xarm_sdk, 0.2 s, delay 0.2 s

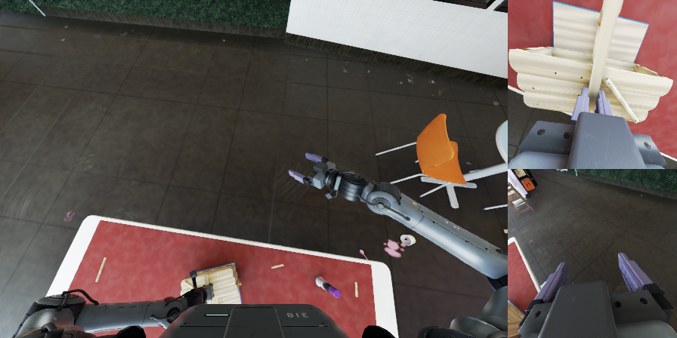R 478 -188 494, 60 60 -53, 71 -71 0, 94. L -21 223 159, -1 1 -100, -22 98 1, 17. Base. Head 0 69. Camera 216 0 1120, 36 0 -93, 0 -100 0
right.set_servo_cartesian([478.1, -187.7, 493.7, -179.9, -58.0, 44.9])
right.set_gripper_position(850)
left.set_servo_cartesian([-21.2, 223.5, 159.0, 179.6, -0.3, -167.4])
left.set_gripper_position(156)
base.move(0.0, 0.0, 0.0)
head.move(-0.1, 68.7)

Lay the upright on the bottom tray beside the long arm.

right.set_servo_cartesian([478.3, -187.8, 493.8, -179.9, -58.0, 44.9])
left.set_servo_cartesian([-20.3, 221.2, 157.9, 179.5, -0.3, -167.3])
left.set_gripper_position(103)
base.move(-0.1, 0.1, 0.0)
head.move(-0.2, 68.7)
